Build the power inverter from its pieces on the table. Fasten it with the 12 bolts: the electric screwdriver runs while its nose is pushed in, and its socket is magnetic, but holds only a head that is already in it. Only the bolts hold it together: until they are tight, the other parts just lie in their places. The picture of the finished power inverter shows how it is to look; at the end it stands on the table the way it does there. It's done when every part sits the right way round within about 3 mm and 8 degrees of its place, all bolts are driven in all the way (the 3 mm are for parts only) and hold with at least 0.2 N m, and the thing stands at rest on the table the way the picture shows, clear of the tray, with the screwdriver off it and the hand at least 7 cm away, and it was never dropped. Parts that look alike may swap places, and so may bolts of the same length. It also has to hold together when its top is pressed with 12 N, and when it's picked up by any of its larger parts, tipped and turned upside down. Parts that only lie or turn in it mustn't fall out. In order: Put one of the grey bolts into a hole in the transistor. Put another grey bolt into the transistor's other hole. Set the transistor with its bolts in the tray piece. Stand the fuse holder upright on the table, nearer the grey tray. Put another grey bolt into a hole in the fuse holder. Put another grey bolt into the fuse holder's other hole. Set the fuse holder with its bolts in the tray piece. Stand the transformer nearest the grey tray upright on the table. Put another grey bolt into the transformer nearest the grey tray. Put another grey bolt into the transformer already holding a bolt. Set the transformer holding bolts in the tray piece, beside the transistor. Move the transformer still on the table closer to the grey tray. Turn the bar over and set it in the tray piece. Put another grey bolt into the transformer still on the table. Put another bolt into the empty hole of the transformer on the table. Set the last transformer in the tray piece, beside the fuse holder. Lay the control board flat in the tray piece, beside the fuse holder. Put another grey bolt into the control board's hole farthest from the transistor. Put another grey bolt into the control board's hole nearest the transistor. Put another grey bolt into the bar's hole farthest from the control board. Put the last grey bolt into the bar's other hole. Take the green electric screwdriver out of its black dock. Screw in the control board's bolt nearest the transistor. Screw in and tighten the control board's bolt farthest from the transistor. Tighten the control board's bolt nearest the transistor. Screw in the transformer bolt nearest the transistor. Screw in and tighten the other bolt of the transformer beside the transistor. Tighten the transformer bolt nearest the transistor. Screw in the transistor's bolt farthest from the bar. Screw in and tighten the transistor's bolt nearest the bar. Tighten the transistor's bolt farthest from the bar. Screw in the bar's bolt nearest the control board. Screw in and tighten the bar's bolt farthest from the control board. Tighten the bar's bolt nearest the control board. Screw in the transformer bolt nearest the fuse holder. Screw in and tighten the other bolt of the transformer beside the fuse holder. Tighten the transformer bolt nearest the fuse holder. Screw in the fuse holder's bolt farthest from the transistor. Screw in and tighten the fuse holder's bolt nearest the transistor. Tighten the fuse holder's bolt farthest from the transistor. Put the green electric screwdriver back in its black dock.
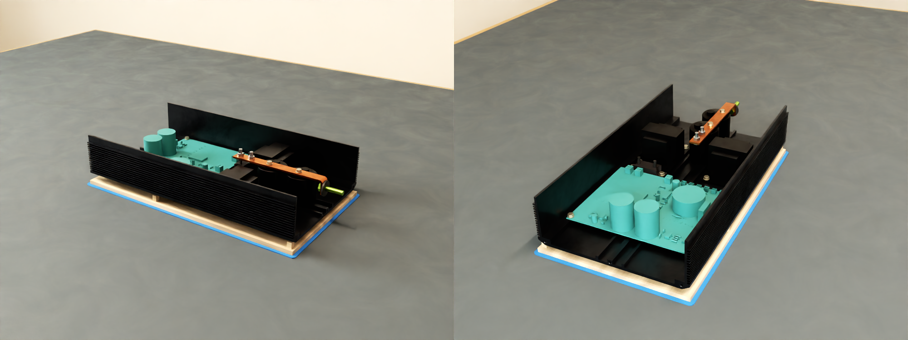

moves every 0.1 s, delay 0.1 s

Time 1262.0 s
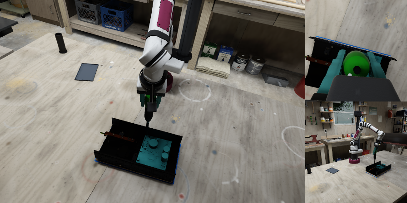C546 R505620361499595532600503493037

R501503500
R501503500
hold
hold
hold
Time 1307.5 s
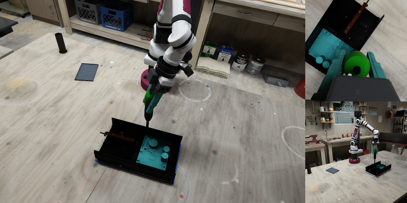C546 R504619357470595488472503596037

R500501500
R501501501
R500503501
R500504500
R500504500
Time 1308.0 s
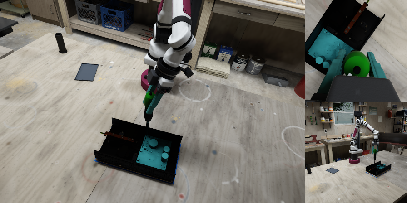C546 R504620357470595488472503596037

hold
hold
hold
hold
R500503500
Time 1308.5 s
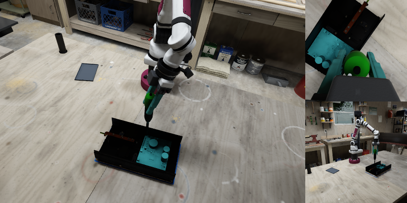C546 R504620357470595489472503596037

R500503500
R500504500
R500504500
R500504500
hold
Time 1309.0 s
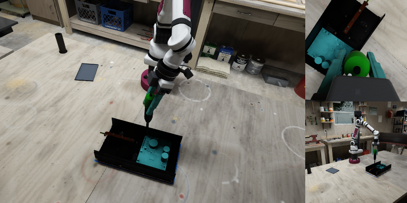C546 R504621357470595489472503596037

hold
hold
hold
hold
hold
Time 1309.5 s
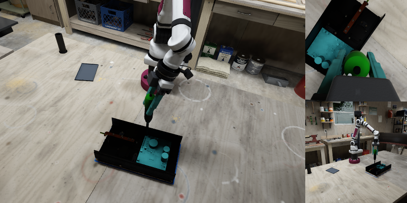C546 R504621357470595489472503596037

hold
hold
hold
hold
hold
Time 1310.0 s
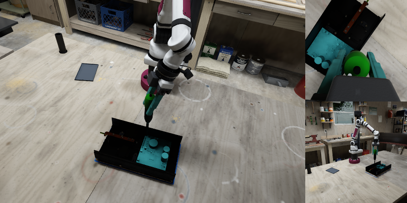C546 R504621357470595489472503596037

hold
hold
hold
hold
hold
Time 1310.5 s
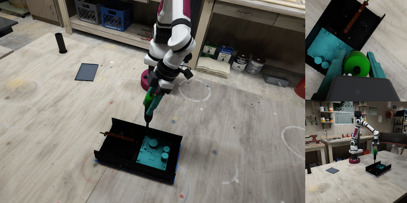C546 R504621357470595489472503596037

hold
hold
hold
hold
hold
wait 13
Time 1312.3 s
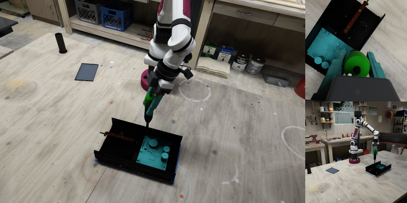C546 R504621357470595489472503596037

hold
hold
hold
hold
hold
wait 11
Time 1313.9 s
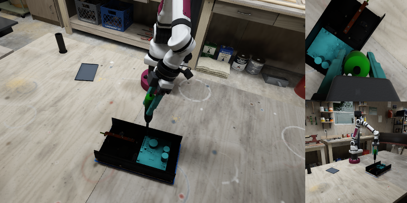C546 R504621357470595489472503596037

hold
hold
hold
hold
hold
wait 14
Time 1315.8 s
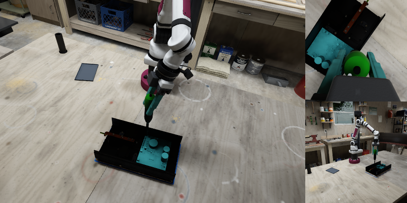C546 R504621357470595489472503596037

hold
hold
hold
hold
hold
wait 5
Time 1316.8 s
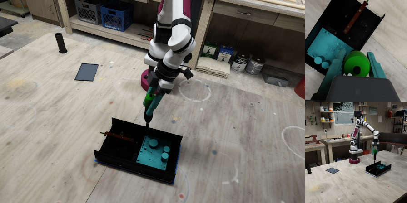C546 R504621357470595489472503596037

hold
hold
hold
hold
hold
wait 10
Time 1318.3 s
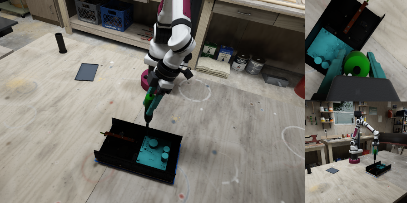C546 R504621357470595489472503596037

hold
hold
hold
hold
hold
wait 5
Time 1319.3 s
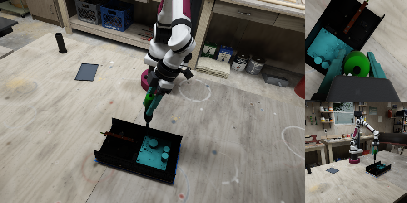C546 R504621357470595489472503596037

hold
hold
hold
hold
hold
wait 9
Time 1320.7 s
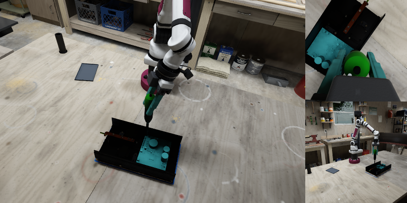C546 R504621357470595489472503596037

hold
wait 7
R500502500
R500501500
R500499500
R500496500
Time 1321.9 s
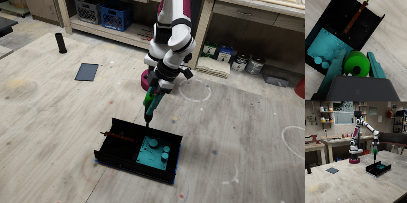C546 R504621357470595489472503596037

R498491498
R495485494
R492480493
R489478497
R487478503
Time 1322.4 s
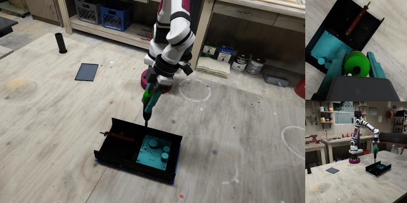C546 R501614355471595489472503596037

R487481509
R490486512
R494492513
R498496509
R500498504
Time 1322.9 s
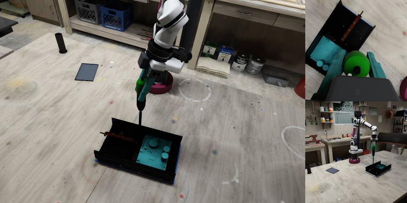C546 R496607360470595488472503596037

hold
hold
hold
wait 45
R497497500
R491494500
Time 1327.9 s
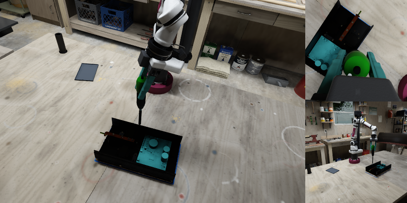C546 R496607361470595488472503596037

R483493500
R474494500
R472500501
R476511502
R484521504498500500500
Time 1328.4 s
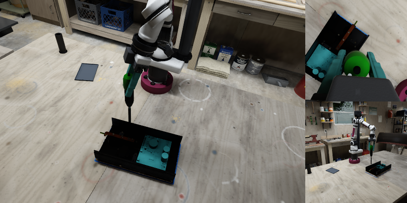C546 R484607361471595488472503596037

R492525506496500500500
R498522508494500499500
R501516508494500499500
R501511507496500499500
R502507504498500499500
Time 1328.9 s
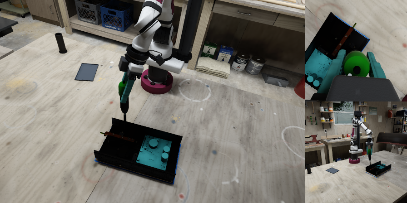C546 R482618365472594480472512595037

R502504502
R501502500
hold
R501500500
hold
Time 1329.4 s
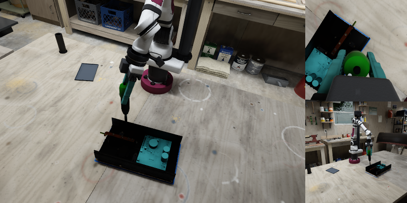C546 R483619365472594479472513595037

R500499500
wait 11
R500500500
R500501499
R500502499
hold
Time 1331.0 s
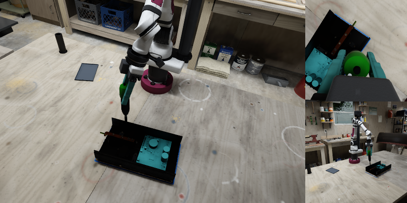C546 R483620365472594479472513595037

R500501500
R500501500
R500502500
R500502500
R500502501
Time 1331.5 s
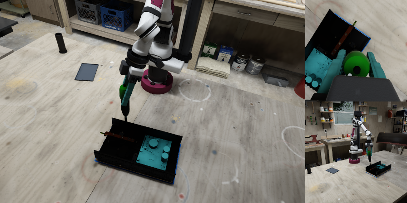C546 R483621365472594479472513595037

R500503500
R501502497502500501500
R501501494504500501500
R501501493504500501500
R501501494504500501500
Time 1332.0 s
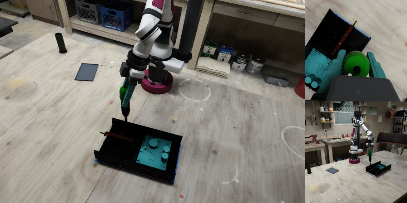C546 R483621363471594483472509596037

R502501493504500501500
R502502494504500501500
R501503496
R500503499
R500503500
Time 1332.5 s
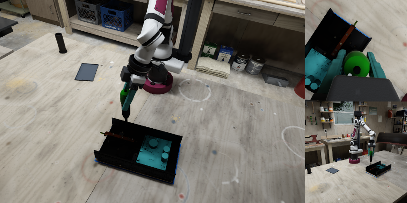C546 R484621360470595489472503596037

R500504500
hold
hold
hold
hold
